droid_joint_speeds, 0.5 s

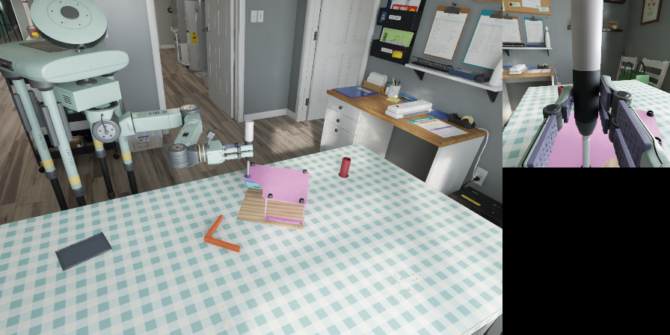R joints -56 93 90 115 1 -104 90, 847 158 249, 71 70 6, 70 -72 1, 30. Torso joints 563. Base. Camera 1407 -671 777, -46 72 -52, 83 56 3

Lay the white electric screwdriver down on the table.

[0.00, 0.02, -0.04, 0.00, -0.03, 0.00, 0.03, 1.00, 0.001, 0.000, 0.000, 0.000]
